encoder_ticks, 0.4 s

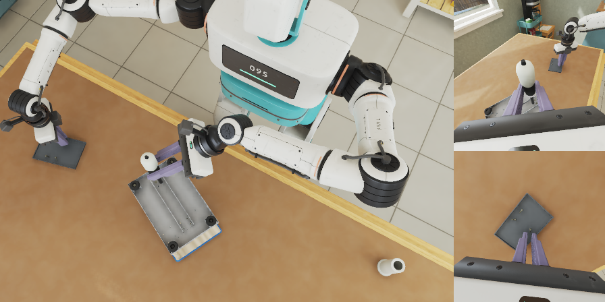R joints 85 69 -101 75 -88 75 49, 471 -511 30, 0 0 -100, -68 -73 0, 12. L joints 119 19 -105 117 -117 42 70, 458 -122 287, 51 -60 -62, -77 -64 -1, 29. Torso joints 316. Base. Camera 624 176 1220, -30 -16 -94, -49 87 0
3018,2828,901,2901,1050,2900,2610,12,3406,2265,849,3379,715,2525,2840,29,316,0,0,2048

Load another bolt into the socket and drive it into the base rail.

3003,2816,900,2876,1054,2886,2605,7,3394,2267,846,3388,691,2530,2854,0,316,0,0,2048
